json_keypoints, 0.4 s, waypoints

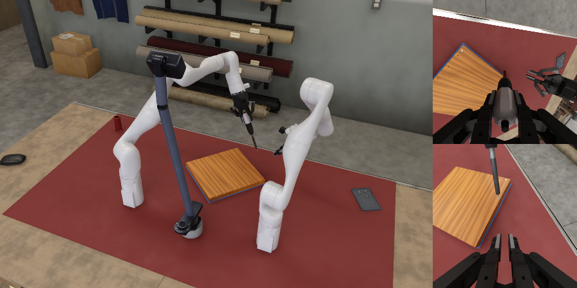R 514 -248 903, 13 61 -78, 94 -32 -10, 12. L 561 -55 1028, -16 -43 -89, 9 -90 42, 29. Camera -997 -499 2074, 74 29 -60, 37 -93 1
{"right": {"points": [498.8, -321.1, 996.7, 498.8, -242.4, 904.7, 529.0, -252.6, 901.6]}, "left": {"points": [579.8, -3.8, 1135.0, 563.3, -77.1, 1038.3, 559.0, -33.1, 1018.0]}}

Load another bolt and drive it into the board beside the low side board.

{"right": {"points": [491.5, -401.5, 994.4, 499.2, -334.6, 894.1, 523.5, -349.9, 889.9]}, "left": {"points": [602.0, 58.1, 1125.0, 586.6, 5.3, 1016.9, 584.1, 38.6, 1006.6]}}
